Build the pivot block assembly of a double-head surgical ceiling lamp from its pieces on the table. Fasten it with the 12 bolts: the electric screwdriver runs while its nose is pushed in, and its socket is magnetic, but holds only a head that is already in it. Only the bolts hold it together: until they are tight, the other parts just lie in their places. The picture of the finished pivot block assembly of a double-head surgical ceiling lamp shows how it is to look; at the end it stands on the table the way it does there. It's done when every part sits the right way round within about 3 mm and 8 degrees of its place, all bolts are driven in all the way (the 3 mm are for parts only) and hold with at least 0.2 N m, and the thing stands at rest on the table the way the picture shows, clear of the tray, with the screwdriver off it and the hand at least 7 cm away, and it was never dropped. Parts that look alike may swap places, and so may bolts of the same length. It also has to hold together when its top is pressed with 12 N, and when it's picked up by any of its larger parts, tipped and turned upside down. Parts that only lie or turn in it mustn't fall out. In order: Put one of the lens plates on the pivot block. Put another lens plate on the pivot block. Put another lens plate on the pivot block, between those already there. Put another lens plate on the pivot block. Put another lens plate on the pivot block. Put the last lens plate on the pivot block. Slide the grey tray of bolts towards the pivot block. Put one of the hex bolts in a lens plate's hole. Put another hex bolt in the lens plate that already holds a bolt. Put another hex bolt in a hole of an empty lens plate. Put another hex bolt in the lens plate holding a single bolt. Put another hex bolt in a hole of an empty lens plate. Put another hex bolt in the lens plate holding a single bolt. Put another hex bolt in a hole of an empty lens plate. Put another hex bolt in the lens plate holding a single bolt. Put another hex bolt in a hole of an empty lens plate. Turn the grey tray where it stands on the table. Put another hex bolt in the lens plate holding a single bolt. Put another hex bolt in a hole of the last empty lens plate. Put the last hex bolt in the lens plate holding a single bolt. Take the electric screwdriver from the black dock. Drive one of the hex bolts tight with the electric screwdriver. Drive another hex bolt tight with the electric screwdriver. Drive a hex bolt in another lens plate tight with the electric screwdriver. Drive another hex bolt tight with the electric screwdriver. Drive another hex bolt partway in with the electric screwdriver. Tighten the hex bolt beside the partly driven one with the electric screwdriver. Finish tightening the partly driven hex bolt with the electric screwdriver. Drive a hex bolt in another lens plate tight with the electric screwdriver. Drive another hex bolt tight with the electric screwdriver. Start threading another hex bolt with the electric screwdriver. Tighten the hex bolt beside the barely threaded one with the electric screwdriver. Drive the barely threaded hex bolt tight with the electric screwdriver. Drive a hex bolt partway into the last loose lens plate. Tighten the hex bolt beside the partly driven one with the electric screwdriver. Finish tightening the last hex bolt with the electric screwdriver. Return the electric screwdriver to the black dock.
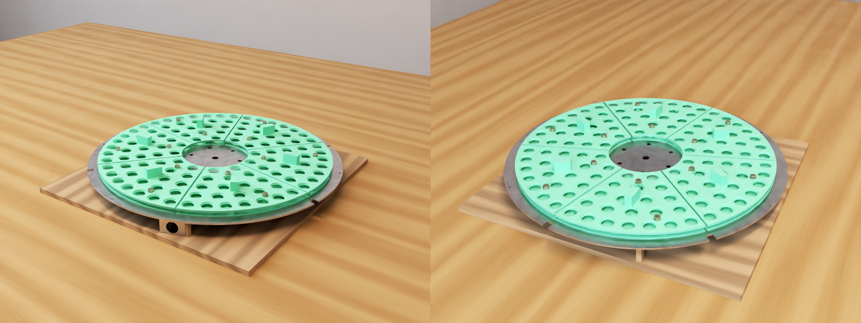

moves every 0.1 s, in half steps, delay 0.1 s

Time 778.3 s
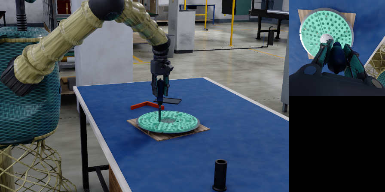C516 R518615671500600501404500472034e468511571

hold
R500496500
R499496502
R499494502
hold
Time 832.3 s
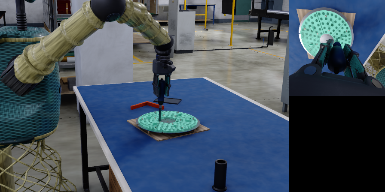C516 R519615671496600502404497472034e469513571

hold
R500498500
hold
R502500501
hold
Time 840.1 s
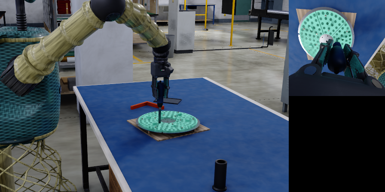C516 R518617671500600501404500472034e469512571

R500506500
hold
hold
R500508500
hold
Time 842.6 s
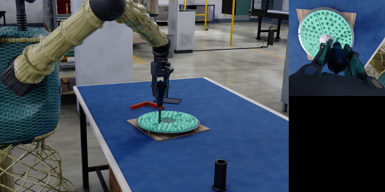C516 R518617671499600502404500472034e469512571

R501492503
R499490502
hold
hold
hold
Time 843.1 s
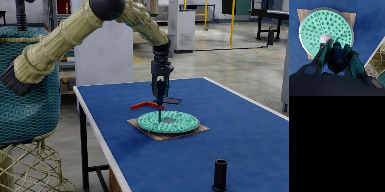C516 R518616671499600502404500472034e469512571

hold
hold
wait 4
R500494500
R500492500
R499488502
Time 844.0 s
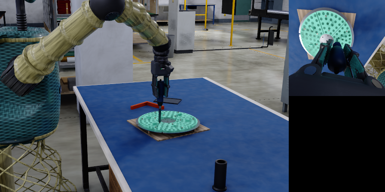C516 R518615671499600502404500472034e469512571

R496486502
R492484507
R481482512
R470480520
R459480527e492484509
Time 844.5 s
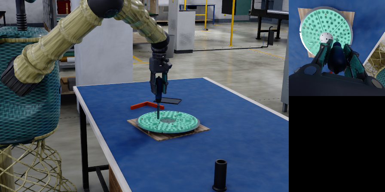C516 R514611674499600502404500472034e467509572

R451482532
R448484534
R446492533
R451498532e498488520
R463502525
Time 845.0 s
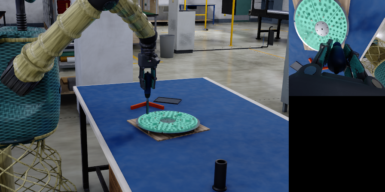C516 R501609682500600501404500472034e465503577

R474506517
R482510511
R493510505
R499508502
R500506500
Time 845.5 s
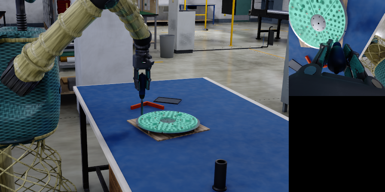C516 R497612685499600501404500472034e466503580

R500504500
hold
hold
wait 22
R498500499
R499502495503500499500
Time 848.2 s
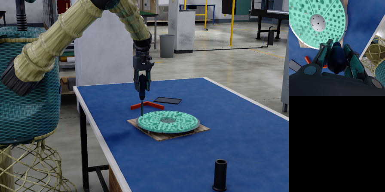C516 R497613685499600501404500472034e466503580

R500502488507500500500
R501502482510500499500
R500504479510500499500
R499504481510500499500
R499504486509500501500
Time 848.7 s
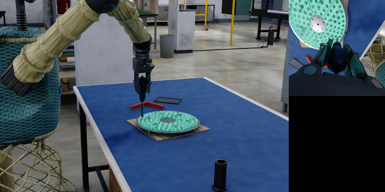C516 R497614680500600510404503472034e464507570

R501504491
R500504496
R500502500
hold
R500500500
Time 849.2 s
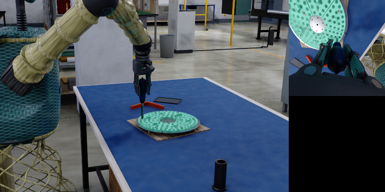C516 R497615679500599512404503472034e464508568

R499500497
Re504506493
hold
R500500500
hold
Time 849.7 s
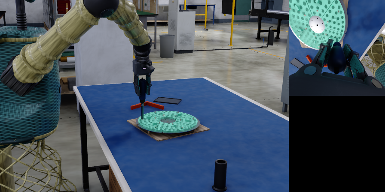C516 R497615678500599512404503472034e464509567

R499500497
hold
hold
R501500503496500500500
R499498509491500499500
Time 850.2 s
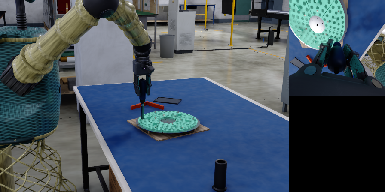C516 R497615678500599512404503472034e464509567

R499498513488500500500
R501498514488500500500
R501500514490500501500
R499500513493500500500
R497500512494500499500
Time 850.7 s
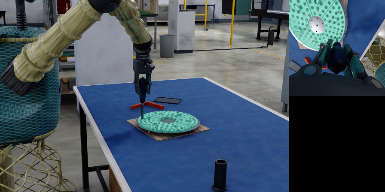C516 R497615682499600503404500472034e466505577

hold
R501500503
hold
hold
R499498502500500500500
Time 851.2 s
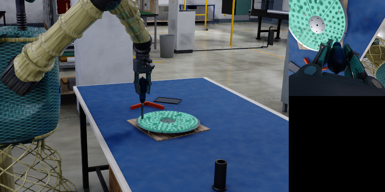C516 R497616683500600502404500472034e467504579

R499496502
hold
hold
hold
hold
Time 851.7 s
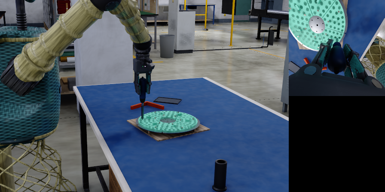C516 R497615683500600502404500472034e467504579

hold
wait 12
R500500500
R499502497
hold
hold
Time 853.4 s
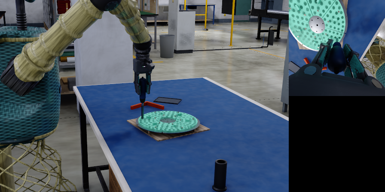C516 R497616682500600502404500472034e466504578

R500500500
hold
R499502497
hold
R500506500
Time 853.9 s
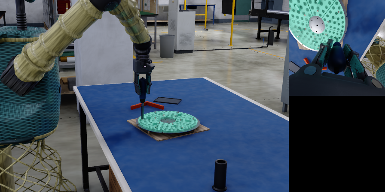C516 R497616682500600503404501472034e466505577

hold
R501506503
hold
hold
hold
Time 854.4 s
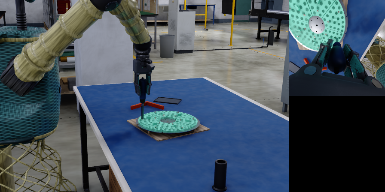C516 R497616682500600502404500472034e467504578

hold
R500506500
hold
hold
hold
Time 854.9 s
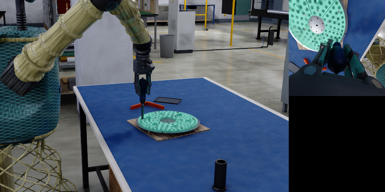C516 R497616682500600502404500472034e467505578

hold
hold
hold
hold
R500506500
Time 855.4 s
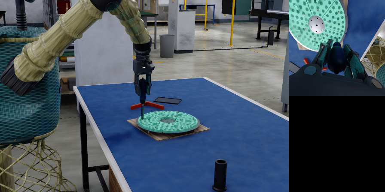C516 R497617682500600502404500472034e467505578

hold
hold
hold
hold
hold
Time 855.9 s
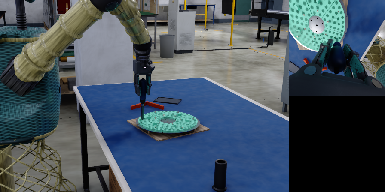C516 R497617682500600502404500472034e467505578

hold
hold
hold
hold
hold
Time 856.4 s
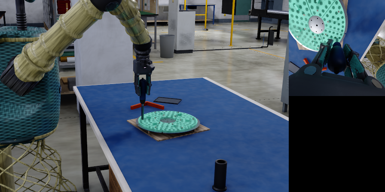C516 R497617682500600502404500472034e467505578

hold
hold
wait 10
R500500500
R500498500
R500496500
